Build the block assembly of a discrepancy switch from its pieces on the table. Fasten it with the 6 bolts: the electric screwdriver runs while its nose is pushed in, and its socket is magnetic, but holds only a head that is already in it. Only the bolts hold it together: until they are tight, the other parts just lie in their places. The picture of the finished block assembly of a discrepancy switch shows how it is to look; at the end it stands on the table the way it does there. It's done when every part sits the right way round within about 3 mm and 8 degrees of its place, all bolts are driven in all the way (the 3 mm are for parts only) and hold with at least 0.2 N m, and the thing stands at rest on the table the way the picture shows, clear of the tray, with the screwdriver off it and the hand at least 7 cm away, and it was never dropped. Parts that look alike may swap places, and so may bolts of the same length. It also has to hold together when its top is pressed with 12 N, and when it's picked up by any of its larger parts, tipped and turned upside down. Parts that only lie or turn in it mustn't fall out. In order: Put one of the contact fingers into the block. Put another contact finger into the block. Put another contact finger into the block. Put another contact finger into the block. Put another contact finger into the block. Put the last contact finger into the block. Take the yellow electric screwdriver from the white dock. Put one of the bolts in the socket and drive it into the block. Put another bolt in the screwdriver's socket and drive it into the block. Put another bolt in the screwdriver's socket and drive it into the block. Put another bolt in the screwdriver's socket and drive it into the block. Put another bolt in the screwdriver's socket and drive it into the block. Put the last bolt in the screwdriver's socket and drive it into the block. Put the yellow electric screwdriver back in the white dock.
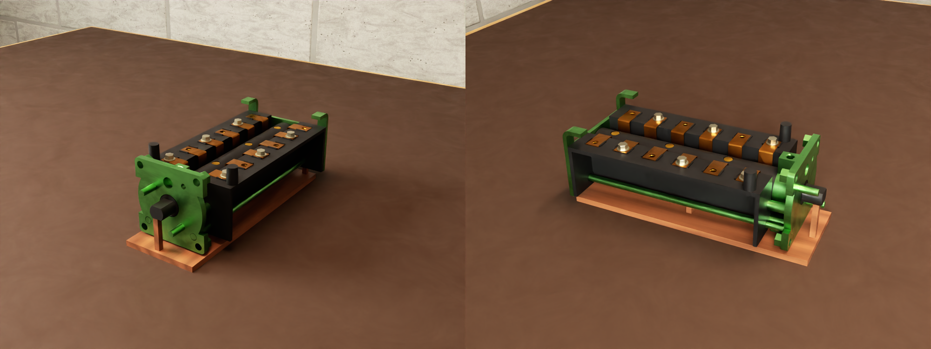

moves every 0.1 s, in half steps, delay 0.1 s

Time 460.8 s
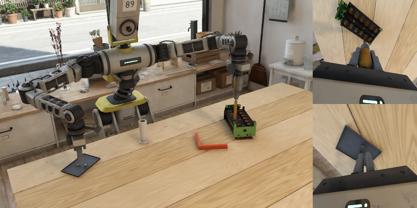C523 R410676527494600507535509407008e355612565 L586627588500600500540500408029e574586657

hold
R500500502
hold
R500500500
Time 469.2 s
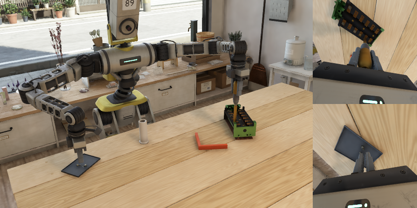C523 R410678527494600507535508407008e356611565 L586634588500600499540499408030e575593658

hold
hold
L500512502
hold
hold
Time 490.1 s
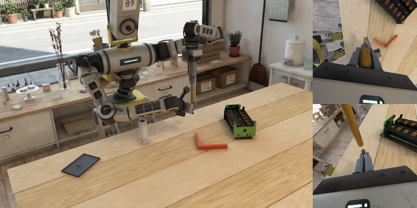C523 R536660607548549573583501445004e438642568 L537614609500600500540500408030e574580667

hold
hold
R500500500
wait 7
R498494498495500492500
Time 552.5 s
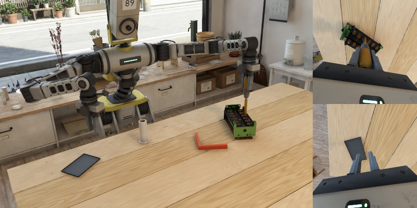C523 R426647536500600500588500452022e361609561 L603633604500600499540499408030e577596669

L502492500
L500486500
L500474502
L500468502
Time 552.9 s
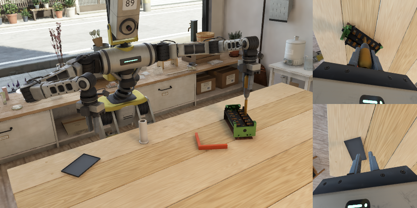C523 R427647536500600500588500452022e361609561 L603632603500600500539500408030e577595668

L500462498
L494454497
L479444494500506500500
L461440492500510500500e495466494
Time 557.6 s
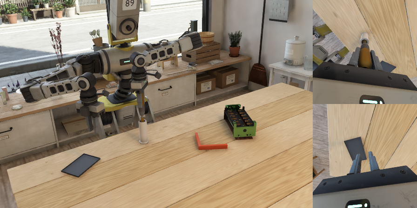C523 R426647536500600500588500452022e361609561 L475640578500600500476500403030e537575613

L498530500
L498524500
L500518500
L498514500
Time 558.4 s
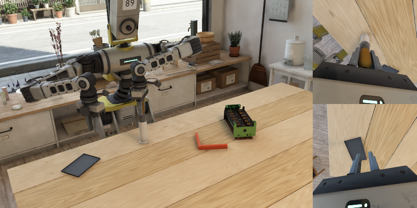C523 R427647536500600500588500452022e361609561 L475649578500600501477501403030e537580611

hold
L498500498498500500520
hold
L498500498
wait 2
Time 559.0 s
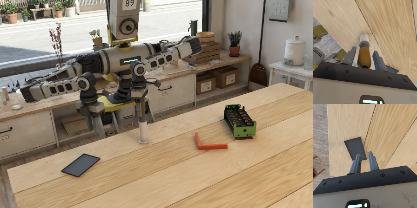C523 R426647536500600500588500452022e361609561 L474649578500600500476500403050e537579611

L500486500
L498462500
L500438500
L504420500
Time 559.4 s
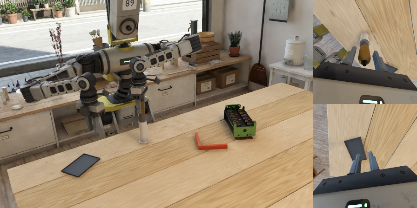C523 R427647536500600500588500452022e361609561 L474643578500600500476500403050e537578611

L504410500
L500408500
L500412502
L501418506
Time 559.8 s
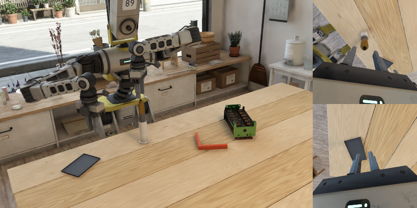C523 R427647536500600500588500452022e361609561 L474624578500600500476500403050e537569615

L501436506
L500456502
L500476498
hold
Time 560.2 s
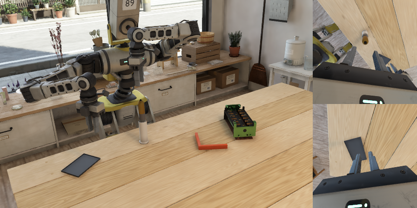C523 R426647536500600500588500452022e361609561 L475611579500600500477500403050e535563617

hold
L500500500
hold
hold
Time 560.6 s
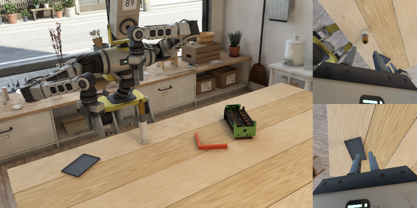C523 R427647536500600500588500452022e361609561 L474611579500600500476500403050e535563618

hold
hold
hold
hold
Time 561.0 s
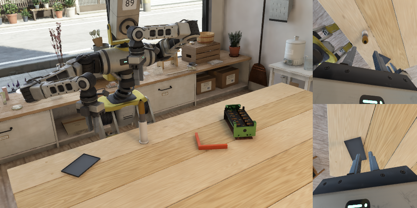C523 R427647536500600500588500452022e361609561 L474611579500600500476500403050e535563618

done
